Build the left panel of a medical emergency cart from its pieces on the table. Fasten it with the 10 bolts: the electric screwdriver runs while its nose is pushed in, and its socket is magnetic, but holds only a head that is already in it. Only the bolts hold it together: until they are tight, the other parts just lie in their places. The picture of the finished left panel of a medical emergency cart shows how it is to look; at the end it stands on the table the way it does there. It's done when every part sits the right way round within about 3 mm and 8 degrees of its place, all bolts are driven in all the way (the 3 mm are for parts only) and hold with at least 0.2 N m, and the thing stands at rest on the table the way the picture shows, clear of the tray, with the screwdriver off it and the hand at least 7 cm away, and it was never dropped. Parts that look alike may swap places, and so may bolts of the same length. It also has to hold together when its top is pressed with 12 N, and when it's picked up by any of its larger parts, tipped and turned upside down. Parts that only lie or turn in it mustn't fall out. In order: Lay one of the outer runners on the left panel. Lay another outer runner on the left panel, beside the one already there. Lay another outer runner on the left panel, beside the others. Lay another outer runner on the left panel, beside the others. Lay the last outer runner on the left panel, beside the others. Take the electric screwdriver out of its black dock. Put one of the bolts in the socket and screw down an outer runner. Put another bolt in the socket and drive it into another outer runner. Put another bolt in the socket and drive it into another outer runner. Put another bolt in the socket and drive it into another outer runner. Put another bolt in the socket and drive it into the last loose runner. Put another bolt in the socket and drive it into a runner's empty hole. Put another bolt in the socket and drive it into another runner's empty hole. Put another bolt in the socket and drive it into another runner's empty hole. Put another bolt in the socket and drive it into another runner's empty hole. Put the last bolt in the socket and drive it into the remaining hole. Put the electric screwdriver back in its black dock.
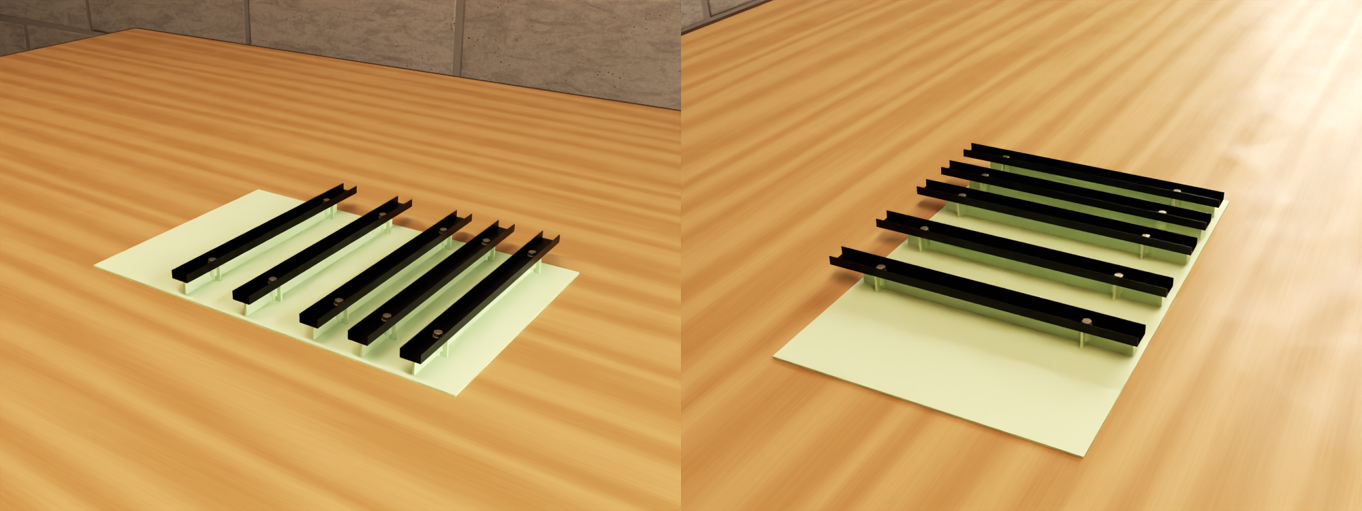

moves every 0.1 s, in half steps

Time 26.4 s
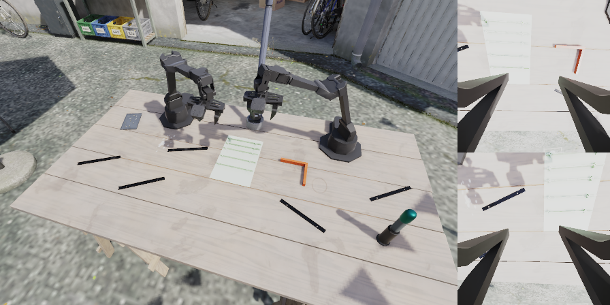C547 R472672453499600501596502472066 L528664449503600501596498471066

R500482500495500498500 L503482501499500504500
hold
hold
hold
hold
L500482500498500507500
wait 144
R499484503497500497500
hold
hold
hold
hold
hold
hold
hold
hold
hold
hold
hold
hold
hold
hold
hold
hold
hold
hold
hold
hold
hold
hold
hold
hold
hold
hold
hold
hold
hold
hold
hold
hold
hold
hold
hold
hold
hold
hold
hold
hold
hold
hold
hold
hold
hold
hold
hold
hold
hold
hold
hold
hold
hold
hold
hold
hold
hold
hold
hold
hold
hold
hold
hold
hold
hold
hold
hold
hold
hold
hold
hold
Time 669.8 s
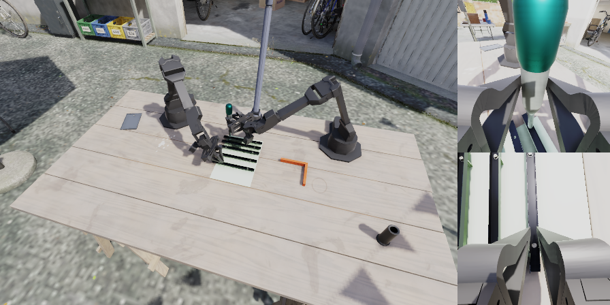C547 R484727443549585481468498405008 L490697493433527569572500569029

L497478497
L497478497
L497478497
L498480501502500506500
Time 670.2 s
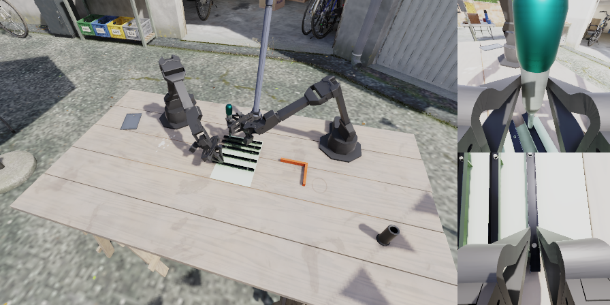C547 R484727443549585481468498405008 L490698493433527569572500569029

L499480503
L499482503
L497482503
hold
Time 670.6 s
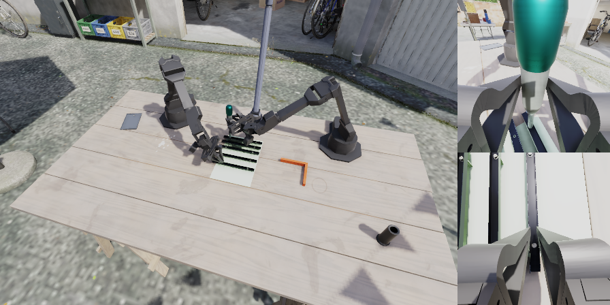C547 R484727443549585481468498405008 L490699493433527569572500569029

L497478503
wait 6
L497474503
L492468503503500508500
L492466503
L491470505502500506500
L494474508502502506500
L497480510501502504500
L499482509
L500484506
L499484504499502504500
L499486503
L498490501499500503500
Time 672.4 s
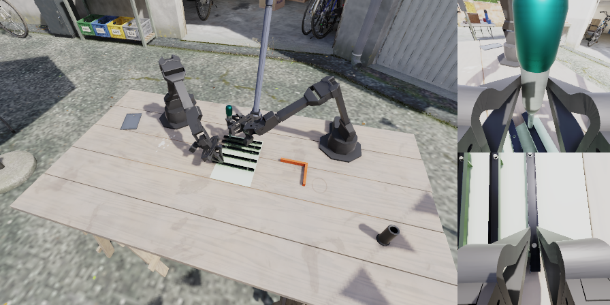C547 R484727443549585481468497405008 L490699493433527569572500570029

L500496500
L499502498498500501500
L501508497497500499500
R502500506 L501514497
L501518496495500498500
L501520496
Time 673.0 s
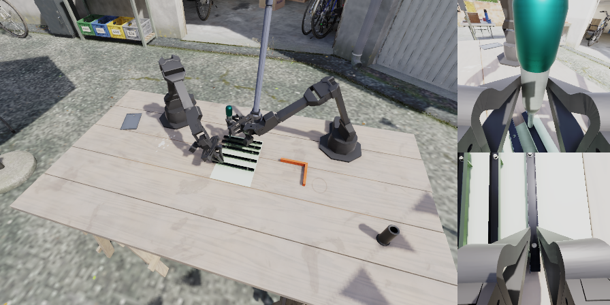C547 R484727443549585481468497405008 L490700493433527569572500570029

hold
hold
hold
hold
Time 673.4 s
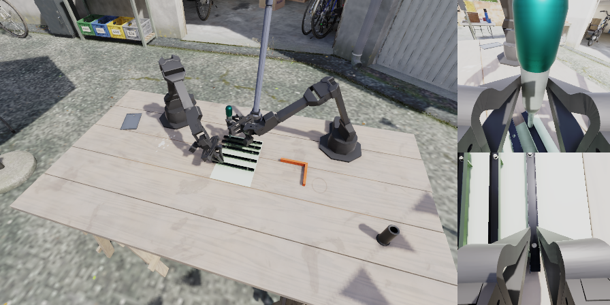C547 R484727443549585481468497405008 L490700493433528569572500570029

hold
hold
hold
hold
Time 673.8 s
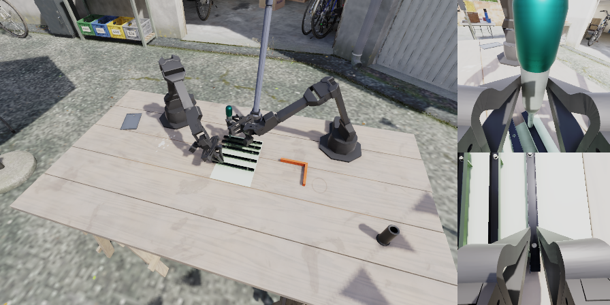C547 R484727443549585481468497405008 L490700493433528569572500570029

hold
hold
hold
L502516493
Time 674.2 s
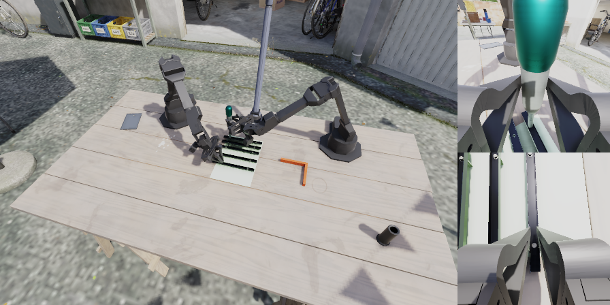C547 R484727443549585481468497405008 L490700493433528569572500570029

hold
hold
hold
hold
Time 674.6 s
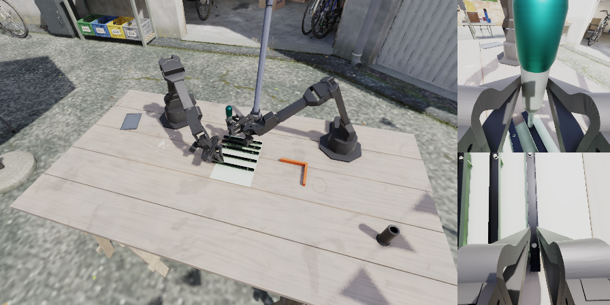C547 R484727443549585481468497405008 L490701493433528569572500570029

hold
hold
L501514496
L499512498
